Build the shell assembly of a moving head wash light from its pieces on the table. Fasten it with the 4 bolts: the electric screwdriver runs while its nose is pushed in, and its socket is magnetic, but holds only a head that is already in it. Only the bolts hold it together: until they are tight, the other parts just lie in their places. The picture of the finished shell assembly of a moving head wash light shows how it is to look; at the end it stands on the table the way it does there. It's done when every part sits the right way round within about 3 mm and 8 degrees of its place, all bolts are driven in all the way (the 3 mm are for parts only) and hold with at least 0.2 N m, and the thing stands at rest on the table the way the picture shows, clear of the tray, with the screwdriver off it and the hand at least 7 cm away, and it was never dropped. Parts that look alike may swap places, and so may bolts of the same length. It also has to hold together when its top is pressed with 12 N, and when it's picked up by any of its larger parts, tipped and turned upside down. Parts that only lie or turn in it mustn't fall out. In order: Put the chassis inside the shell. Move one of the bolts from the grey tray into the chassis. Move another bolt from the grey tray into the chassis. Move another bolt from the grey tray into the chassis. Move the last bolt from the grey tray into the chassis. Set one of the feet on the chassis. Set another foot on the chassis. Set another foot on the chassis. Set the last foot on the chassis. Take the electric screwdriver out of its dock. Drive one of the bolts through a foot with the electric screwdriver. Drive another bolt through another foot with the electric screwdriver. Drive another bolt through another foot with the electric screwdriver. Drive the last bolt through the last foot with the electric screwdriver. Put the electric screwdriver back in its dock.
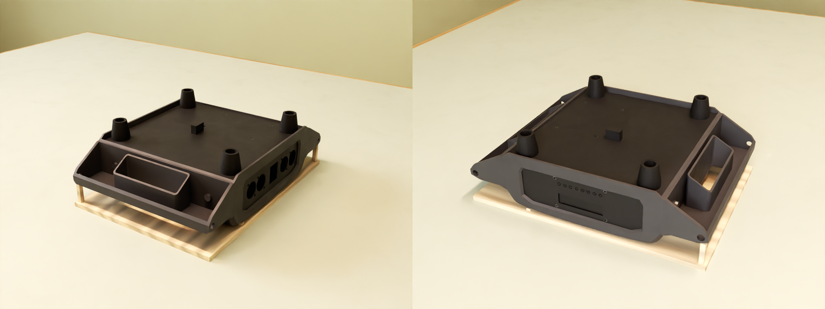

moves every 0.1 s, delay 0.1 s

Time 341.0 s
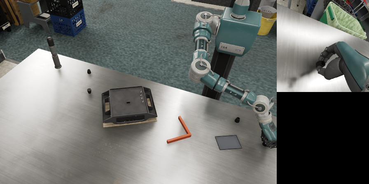C545 R659747410501600500560500420015t516532623i523562624m506563625r490542557l478542552e576687476

Ri500498500
hold
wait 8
R500499501
R500495500
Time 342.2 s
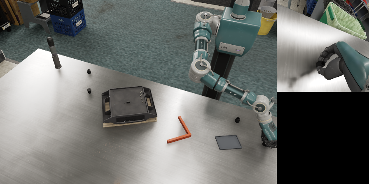C545 R659747410501600500560500420015t516532623i524561625m506563625r490542557l478542552e576687476

R500489500
R500481501t500505499
R499474502500501501500
R495465503500502501500
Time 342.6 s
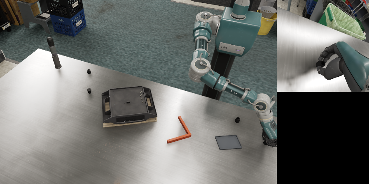C545 R659743410501600500560500420015t516532623i524561625m506563625r490542557l478542552e575685475

R489459505500503500500
R479458506500507500500
R471460507500511500500
R462469509500514500500
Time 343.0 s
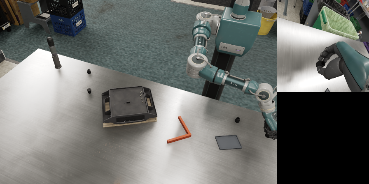C545 R654727411500600500555500417015t516533624i524561625m506563625r490542557l478542552e569678475

R454480512501517500500e464486513
R449490514501518500500
R448495515500519501500
R448498514500519501500
